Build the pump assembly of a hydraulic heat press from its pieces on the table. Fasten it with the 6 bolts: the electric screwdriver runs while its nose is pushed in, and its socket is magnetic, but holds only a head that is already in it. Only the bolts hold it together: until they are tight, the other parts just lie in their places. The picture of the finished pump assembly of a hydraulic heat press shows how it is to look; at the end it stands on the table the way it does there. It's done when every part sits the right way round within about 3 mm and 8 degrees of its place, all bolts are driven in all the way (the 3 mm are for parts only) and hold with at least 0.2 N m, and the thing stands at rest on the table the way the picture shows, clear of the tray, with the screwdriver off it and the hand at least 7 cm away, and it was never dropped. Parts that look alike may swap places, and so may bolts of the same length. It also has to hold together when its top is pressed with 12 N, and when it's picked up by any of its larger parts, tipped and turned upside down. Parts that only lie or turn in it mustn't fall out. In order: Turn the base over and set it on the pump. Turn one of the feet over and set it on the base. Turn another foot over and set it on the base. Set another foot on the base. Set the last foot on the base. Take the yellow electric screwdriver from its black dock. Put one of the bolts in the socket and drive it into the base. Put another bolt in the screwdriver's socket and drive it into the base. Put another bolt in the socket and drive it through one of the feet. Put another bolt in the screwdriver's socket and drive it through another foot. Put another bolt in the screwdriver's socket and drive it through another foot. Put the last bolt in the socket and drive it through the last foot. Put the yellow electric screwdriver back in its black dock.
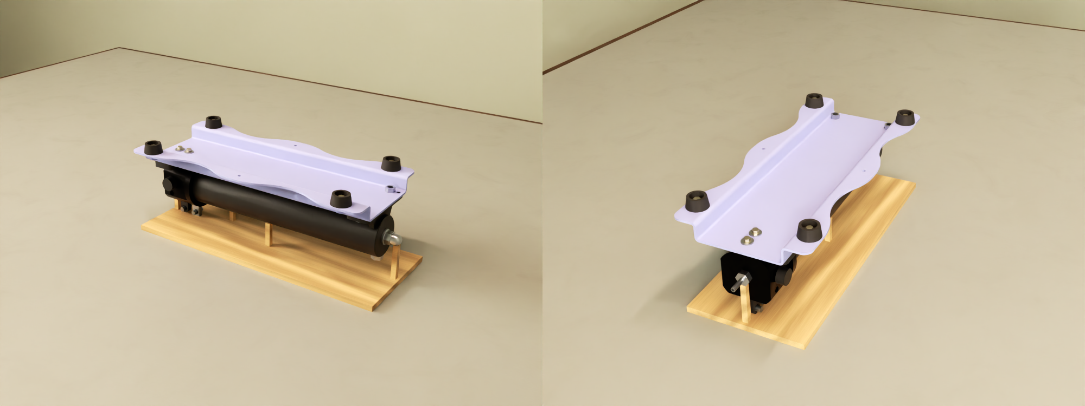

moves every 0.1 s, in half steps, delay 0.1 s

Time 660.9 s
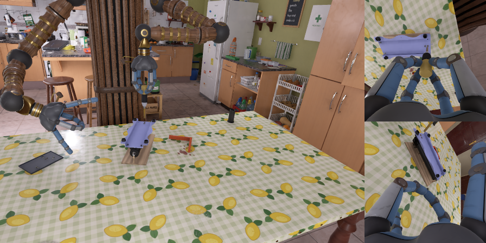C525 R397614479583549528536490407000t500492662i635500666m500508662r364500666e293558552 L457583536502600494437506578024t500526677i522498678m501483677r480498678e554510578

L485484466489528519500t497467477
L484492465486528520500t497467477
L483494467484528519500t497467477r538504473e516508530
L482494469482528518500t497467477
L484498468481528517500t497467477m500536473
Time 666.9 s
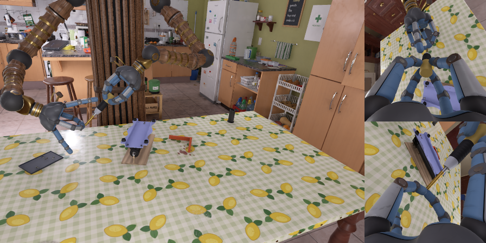C525 R397614479583549528537490407000t500493662i635500666m501508663r364500666e293558551 L424584493438569461438488578024t500526677i522498678m500483677r480499678e539548595

L513486506t497466476i463508473
Rm499498498 L513488504t497466477
L512492503t497466477
R501500503m500498499 Lt497466477
Lt497466477
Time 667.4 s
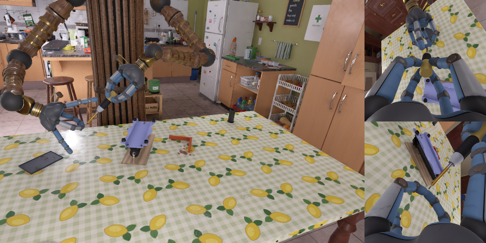C525 R397614479583549527536490407000t500493661i635500666m500508662r364500666e293558551 L427581493438569461438488578024t500526677i522498678m500483677r480499678e541547596

Lt497466477
Lt497466477
Lt497466477m500533476
Lt497466477
Lt497466477
Lt497466477
Lt497466477
Lt497466477
Lt497466477
Lt497466477
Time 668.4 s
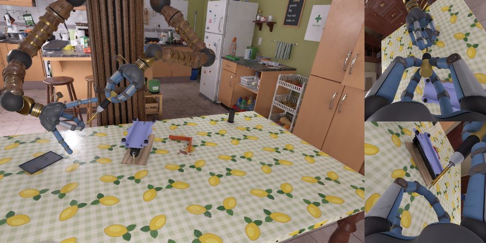C525 R397614479583549527536490407000t500493661i635500666m500507662r364500666e293558551 L427581493438568462438488578024t500526677i522498678m500483677r480499678e541547596

Lt497466477
Lt497466477r536507475
Lt497466477
Lt497466477
Lt497466477
Lt497466477
R499496502 L502496505t497466477
R491494500 L509492509t497466477
R480492495497500501500 L519486516501498498500t497466477
R465490490495498502500 L530482526503498495500t497466477e523478507
